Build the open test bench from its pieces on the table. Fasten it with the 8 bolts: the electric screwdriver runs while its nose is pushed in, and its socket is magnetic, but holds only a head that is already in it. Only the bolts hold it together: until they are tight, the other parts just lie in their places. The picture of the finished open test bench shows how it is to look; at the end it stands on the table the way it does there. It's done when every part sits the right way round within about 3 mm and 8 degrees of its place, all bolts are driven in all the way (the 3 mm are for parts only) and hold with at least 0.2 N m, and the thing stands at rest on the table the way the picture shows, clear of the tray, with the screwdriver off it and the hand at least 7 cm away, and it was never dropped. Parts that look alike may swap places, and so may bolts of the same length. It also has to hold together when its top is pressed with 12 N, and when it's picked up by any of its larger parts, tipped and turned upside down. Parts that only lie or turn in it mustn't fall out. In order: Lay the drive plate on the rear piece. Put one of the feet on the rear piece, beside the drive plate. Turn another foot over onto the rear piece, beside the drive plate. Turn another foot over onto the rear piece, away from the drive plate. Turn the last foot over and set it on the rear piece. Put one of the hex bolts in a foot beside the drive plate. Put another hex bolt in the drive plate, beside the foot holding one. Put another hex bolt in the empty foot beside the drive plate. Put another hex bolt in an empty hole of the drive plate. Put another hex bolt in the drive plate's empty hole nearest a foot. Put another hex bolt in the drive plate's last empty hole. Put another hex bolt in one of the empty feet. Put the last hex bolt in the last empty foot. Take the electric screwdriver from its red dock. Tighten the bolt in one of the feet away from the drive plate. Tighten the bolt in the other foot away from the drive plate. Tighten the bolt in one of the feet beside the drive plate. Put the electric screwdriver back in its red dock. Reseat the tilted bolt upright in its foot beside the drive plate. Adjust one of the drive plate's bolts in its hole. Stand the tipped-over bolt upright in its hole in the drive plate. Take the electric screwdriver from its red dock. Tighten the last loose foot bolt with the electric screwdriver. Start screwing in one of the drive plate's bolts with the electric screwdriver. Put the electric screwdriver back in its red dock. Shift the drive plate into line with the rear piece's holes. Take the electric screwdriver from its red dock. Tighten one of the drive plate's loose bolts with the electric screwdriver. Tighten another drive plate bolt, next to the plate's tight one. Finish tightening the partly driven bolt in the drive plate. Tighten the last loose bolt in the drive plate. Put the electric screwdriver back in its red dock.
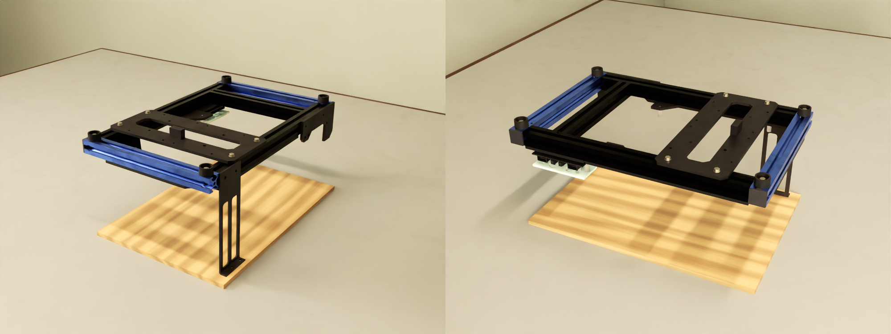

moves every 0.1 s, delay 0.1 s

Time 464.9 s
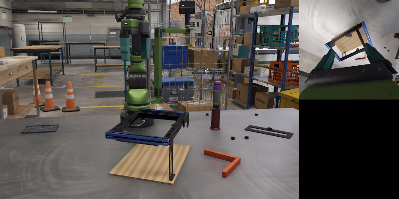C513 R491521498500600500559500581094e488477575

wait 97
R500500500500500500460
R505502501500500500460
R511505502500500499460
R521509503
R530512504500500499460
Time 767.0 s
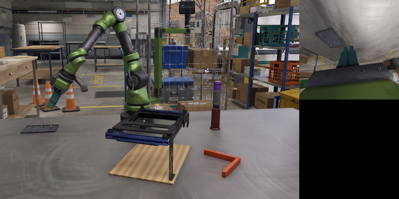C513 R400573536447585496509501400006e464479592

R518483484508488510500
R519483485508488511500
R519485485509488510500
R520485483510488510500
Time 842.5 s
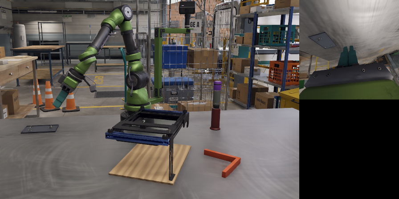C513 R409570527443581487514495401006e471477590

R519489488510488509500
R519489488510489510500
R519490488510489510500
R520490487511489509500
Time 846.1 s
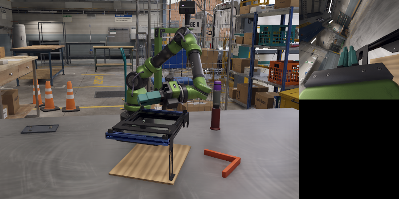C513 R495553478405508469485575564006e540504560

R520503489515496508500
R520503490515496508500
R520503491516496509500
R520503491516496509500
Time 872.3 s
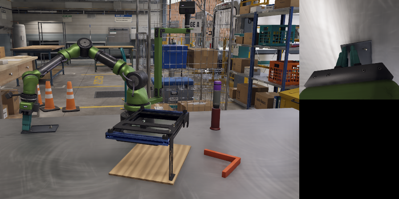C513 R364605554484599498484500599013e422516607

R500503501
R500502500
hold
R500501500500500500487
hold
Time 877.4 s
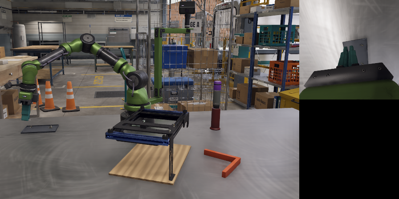C513 R364593554484599498485500599006e425511608

hold
hold
hold
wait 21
R501499499499501500500
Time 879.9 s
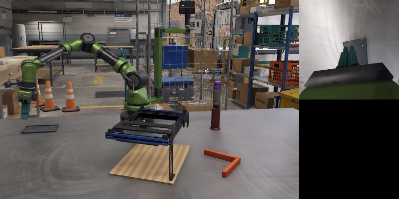C513 R364592554484599498484500599006e425510607

R503498498499503500500
R505495497498506499500
R508493494496509498500
R511491492495512497500
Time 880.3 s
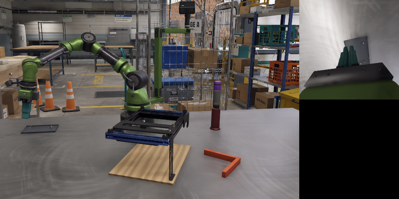C513 R365591553485599496491503600006e426510608

R514490490494515497500
R517489488494517496500
R518489487494517496500
R518489487494516495500
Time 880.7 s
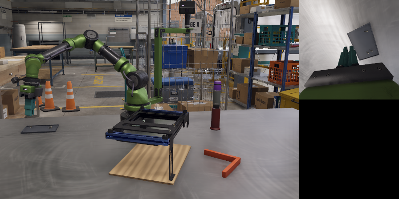C513 R372586548488599490515511598006e429506609

R518489488494516495500
R519489487494517494500
R520490486495517494500
R522490486495516493500
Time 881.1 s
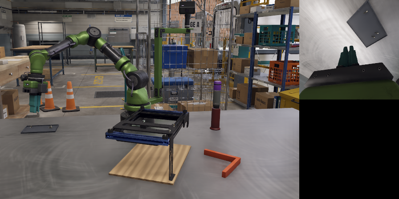C513 R380581543493598484541518589006e432503609

R524490486495516493500
R524489485496516492500
R525489484497515491500
R525490482497515491500
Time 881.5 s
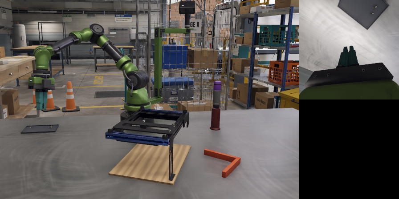C513 R391576536499598478564517575006e435499609

R525491482497516491500
R525491482498515490500
R525490482499514489500
R525490481500514489500
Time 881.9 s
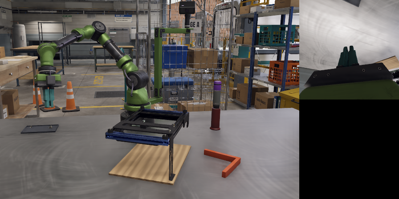C513 R402572528508596474581508557006e438496607

R525491482501515489500
R525492482502514488500
R525494483502513488500
R525495484503513488500
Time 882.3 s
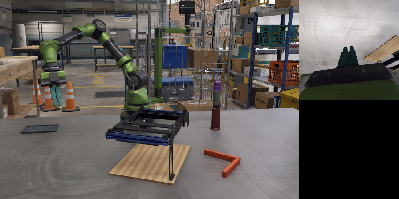C513 R414568520519595474592492538006e439494602

R525495484503513488500
R524495484504513487500
R523495484505513487500
R523496485505512488500
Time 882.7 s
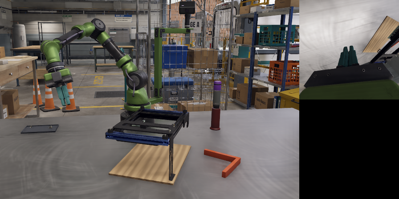C513 R425566513531591474595472517006e438494597

R523497485505512488500
R522497485506512487500
R520497486507511487500
R519497487507511488500
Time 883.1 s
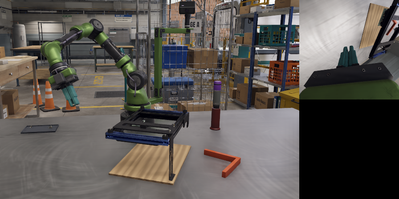C513 R435565507544586475589454497006e437494592

R519497486507511488500
R519498486507511487500
R518499487508511487500
R518499487508511488500
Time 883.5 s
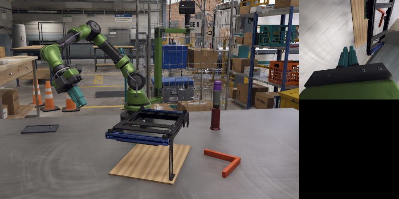C513 R443564501556580477576440476006e435496586

R518498487508510488500
R517498487508510488500
R516497487509510487500
R515498487509510487500
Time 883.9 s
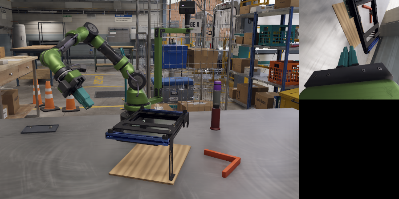C513 R451563495566571477559432457006e433499581

R514498487509510488500
R513498488509510488500
R513499489509510487500
R513499489509510487500
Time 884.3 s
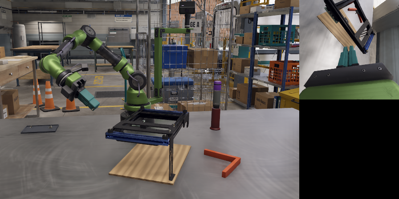C513 R457562490576561476537430439006e431502576

R512499488509510488500
R511498488509509488500
R511498488509509487500
R511498488509509487500
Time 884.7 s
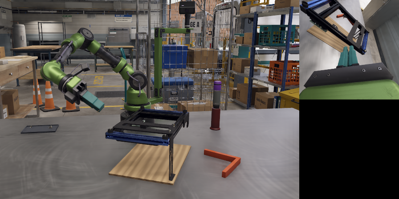C513 R463561484583549472514435425006e429505572

R511498488509509487500e500503493
R510498488509509487500
R510498489509509487500
R510498489509509487500
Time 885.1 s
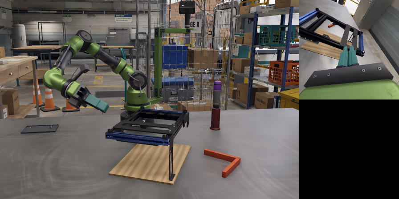C513 R468561479587536467490446416006e428507569

R510498488509509487500
R509499489509509487500
R508500490509509487500
R507499489508509487500
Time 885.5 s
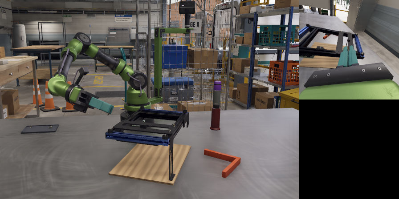C513 R472560474588524459469463412006e427510567

R507499489508508486500
R507499490508508486500
R506500490509509486500
R505501490508508487500
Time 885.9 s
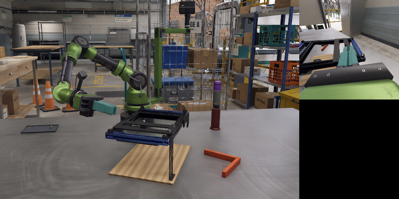C513 R475560469586511450452483414006e425513565

R504503491506506489500e492513500
R503504494504505492500
R501506498503503495500
R501506499502502498500
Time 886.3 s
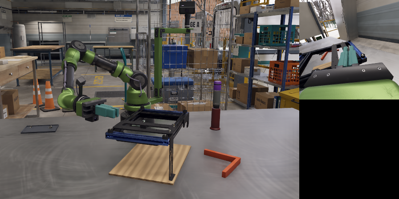C513 R477561466582503443443499418006e422518565

R501507499
R501506500500500500500
hold
hold
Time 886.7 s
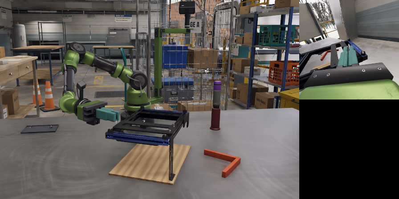C513 R477564466582503442442500418006e421520564

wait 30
R500501500
R500502500
R500503500
R500503500
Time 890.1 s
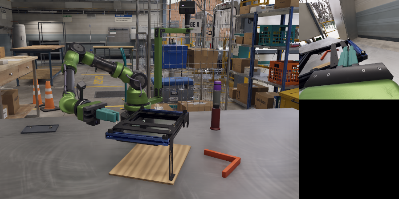C513 R477564466582503442442500418006e421520564

R501503499
R501502499
R501501500
hold
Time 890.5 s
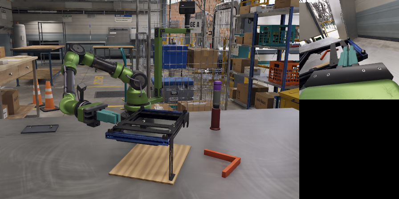C513 R478565466582503442442500418006e421521564

hold
hold
hold
hold
hold
hold
hold
hold
hold
hold
hold
R499500501
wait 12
R500501500
R500503500
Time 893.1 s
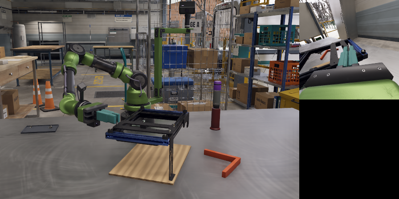C513 R477565466582503442442500418006e421521564

R500503500
R500502500
R500502500
R500503500
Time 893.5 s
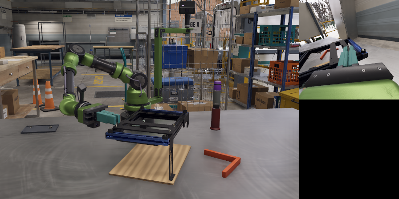C513 R477566466582503442442500418006e421522564

hold
hold
hold
hold
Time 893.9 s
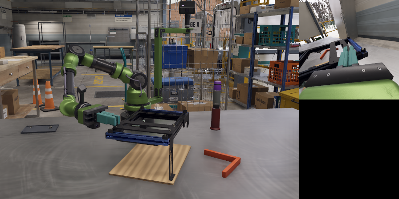C513 R477567466582503442442500418006e421523564

hold
hold
hold
hold
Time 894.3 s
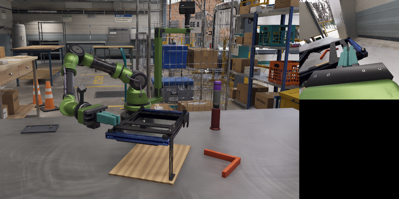C513 R477567466582503442442500418006e421522564

hold
hold
hold
hold
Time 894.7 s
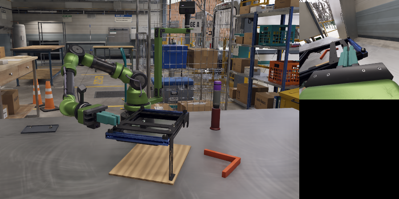C513 R477567466582503442442500418006e421522564

R499500500
R499500499
R499501499
hold
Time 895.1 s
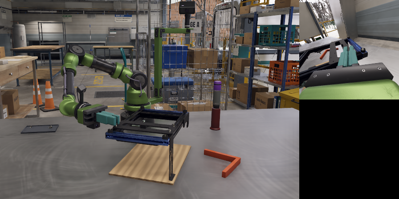C513 R477567466582503442442500418006e421523564

hold
hold
hold
hold
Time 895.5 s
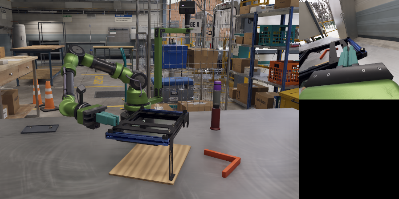C513 R477567466582503442442500418006e421523563

hold
hold
hold
hold
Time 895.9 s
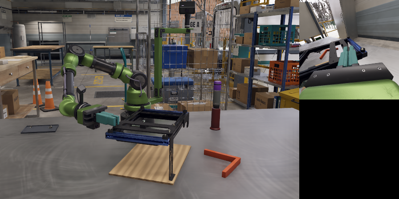C513 R477567466582503442442500418006e421523563

hold
hold
hold
hold
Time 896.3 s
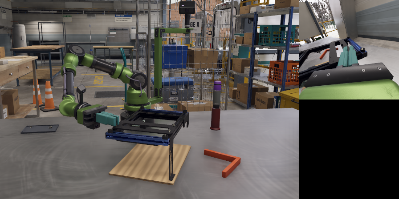C513 R477567466582503442442500418006e421523563

R501501500
hold
R501500501
hold
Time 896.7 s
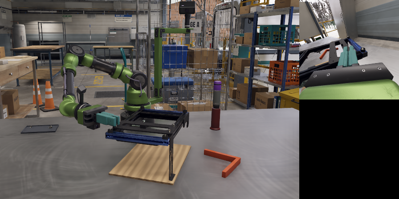C513 R477567466582503442442500418006e420523563

hold
hold
hold
hold
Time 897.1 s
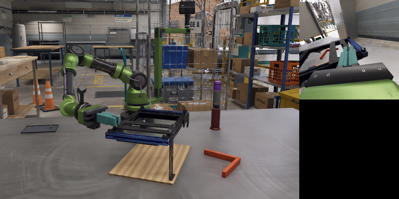C513 R477567466582503442442500418006e420523564

hold
hold
hold
hold
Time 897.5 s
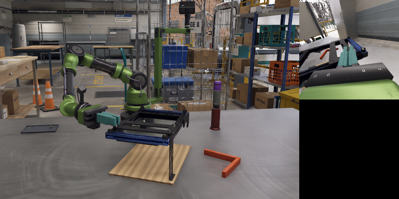C513 R477567466582503442442500418006e420523564

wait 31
R500500500500500500514
R500500500500500500509
hold
hold
hold
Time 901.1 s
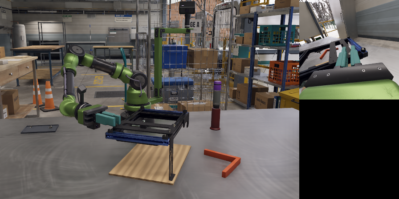C513 R477567466582503442442500418020e420523564

hold
hold
R499495500
R498489501499500501500
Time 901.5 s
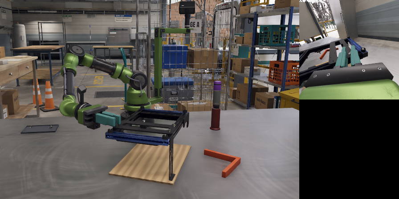C513 R477567466582503442442500418015e420523564

R493490505497499505500
R488495510494498509515
R484501515492498512500
R482505517491497514500
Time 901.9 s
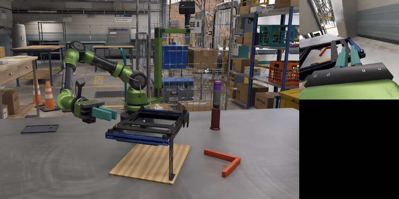C513 R473564469582507443444489418015e421519567

R480507518491496515500
R479509517491496515500
R478510517491496515500
R479509518491495515500
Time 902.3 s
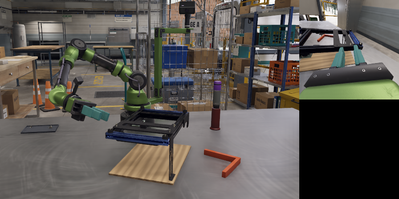C513 R464567477582518446454466418030e421516574

R480510519492495516500
R479512519493495516500
R478511521493494515500
R477510522493494515500
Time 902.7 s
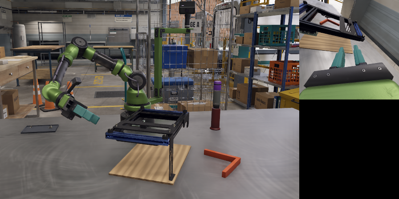C513 R455572486580531449471446421030e421515580

R476510521494494516500
R475509521494493516500
R474509522494492516500
R474510522495492515500
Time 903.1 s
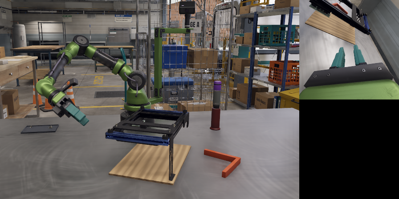C513 R443576495576545453493434426030e421513586

R474511522496492515500
R474511522496492516500
R473510523497492516500e505493506
R472510525498491515500
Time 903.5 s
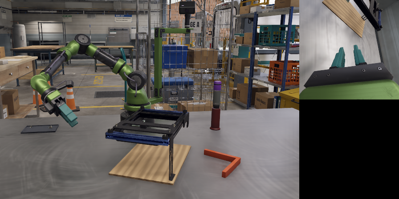C513 R432581505569559458519430431030e422511591

R472509525498490515500
R472509525498490515500
R472509526500490515500
R471510527501490515500
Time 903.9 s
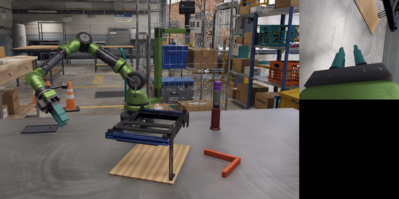C513 R419585516559573466544435438030e424509594

R470511528501489515500
R470511528501489514500
R470510528502488514500
R469508527504488514500e499502504
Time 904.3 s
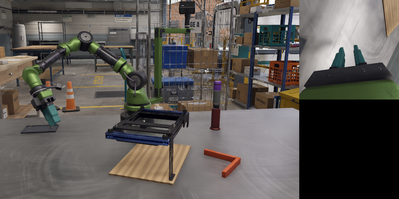C513 R405590529546585475567448447030e424508597

R468507528505488513500
R468506529505488512500
R468505530506488512500e499503504
R468505531507488512500
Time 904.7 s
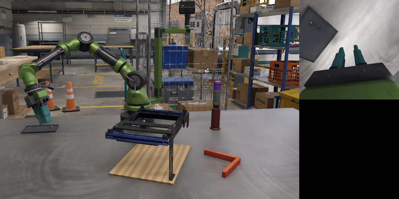C513 R391593541531594489585467458030e424509598

R468504532508488511500
R469503533509488510500e497505504
R470503534509488510500
R471504534510488509500e496507506
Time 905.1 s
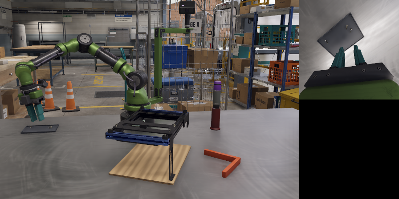C513 R377594556516599505595486473030e423511600

R474505529510490507500
R479507524508492505500
R486508517506494504500e497506501
R491509511504497502500
